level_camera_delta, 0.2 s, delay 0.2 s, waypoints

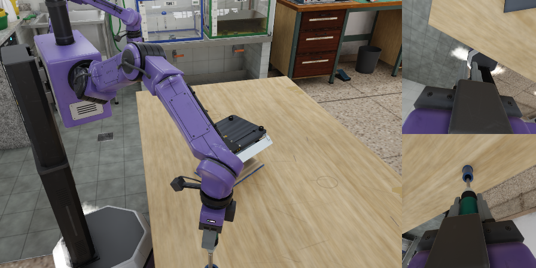R 12 608 494, -10 100 2, -17 0 -99, 35. L -332 564 1551, 0 100 0, 51 0 -86, 10. Base. Camera 827, -1 55 84, 100 1 0

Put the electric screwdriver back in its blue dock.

R500560500500498500465 L500500500500500500500 B500500500
